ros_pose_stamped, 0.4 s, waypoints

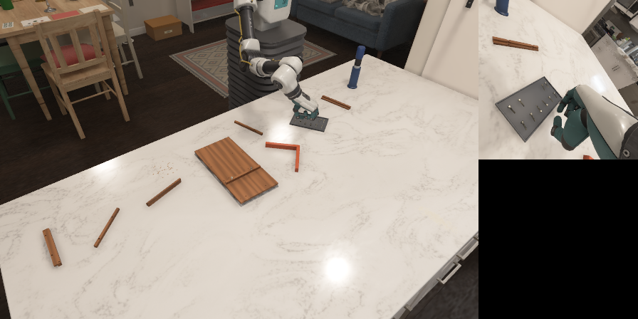R 590 -297 44, 0 0 -100, 65 76 0, 0, tips 17 36 106, 18 58 108, 7 43 74, -10 40 66, -21 39 60. Base. Camera 1326 -1168 832, -60 44 -67, 60 80 -1
pose: {position: {x: 0.5903, y: -0.2970, z: 0.0442}, orientation: {x: 0.347, y: 0.938, z: 0.000, w: 0.000}}
gripper: {position: 0.0003}
thumb: {thumb_x: 0.0174, thumb_y: 0.0355, thumb_z: 0.1061}
index: {index_x: 0.0184, index_y: 0.0584, index_z: 0.1081}
middle: {middle_x: 0.0067, middle_y: 0.0431, middle_z: 0.0737}
ring: {ring_x: -0.0096, ring_y: 0.0401, ring_z: 0.0658}
little: {little_x: -0.0213, little_y: 0.0390, little_z: 0.0597}
base: {forward: 0.0000, left: 0.0000, turn_left: 0.000}

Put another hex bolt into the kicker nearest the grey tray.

pose: {position: {x: 0.5848, y: -0.2869, z: 0.0316}, orientation: {x: 0.349, y: 0.937, z: 0.007, w: 0.003}}
gripper: {position: 0.0000}
thumb: {thumb_x: 0.0171, thumb_y: 0.0351, thumb_z: 0.1068}
index: {index_x: 0.0183, index_y: 0.0586, index_z: 0.1082}
middle: {middle_x: 0.0067, middle_y: 0.0432, middle_z: 0.0734}
ring: {ring_x: -0.0096, ring_y: 0.0404, ring_z: 0.0658}
little: {little_x: -0.0213, little_y: 0.0391, little_z: 0.0598}
base: {forward: 0.0000, left: -0.0001, turn_left: 0.000}
